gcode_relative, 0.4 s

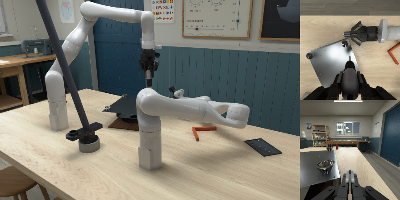R 567 -20 92, 0 100 -9, 100 0 0, 2. L 446 -31 290, -1 0 -100, 0 -100 0, 31. Camera -679 -907 599, 75 58 -31, 61 -79 -2

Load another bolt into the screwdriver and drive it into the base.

T1 G91 G1 X0.0 Y0.0 Z0.0 A0.0 B0.0 C0.0 S1.2
T2 G91 G1 X2.1 Y-1.5 Z-0.7 A0.0 B0.0 C0.0 S21.3
